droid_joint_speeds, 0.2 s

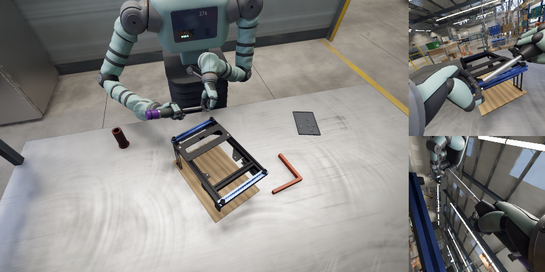R joints 9 41 -28 113 16 23 -20, 471 -132 208, 89 43 -19, -6 50 86, 0, tips 31 55 85, 16 28 62, 5 27 61. L joints 15 2 -49 127 3 -105 110, 387 -30 157, 35 -46 -82, -91 -38 -18, 0, tips 15 -34 90, 16 -45 92, 6 -37 56. Torso joints 255. Base. Camera 993 -133 744, -63 10 -77, 20 98 -4

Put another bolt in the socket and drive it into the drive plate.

[0.02, -0.04, -0.09, -0.21, -0.14, 0.27, -0.09, 1.00, 0.000, 0.000, 0.000, 0.000, 0.000, 0.000, -0.006, 0.005, 0.000, 0.00, 0.00, 0.00, 0.00, 0.00, 0.00, 0.00, 0.99, 0.000, 0.000, 0.000, 0.000, 0.000, 0.000, 0.000, 0.000, 0.000, 0.000, 0.000, 0.000, 0.00]
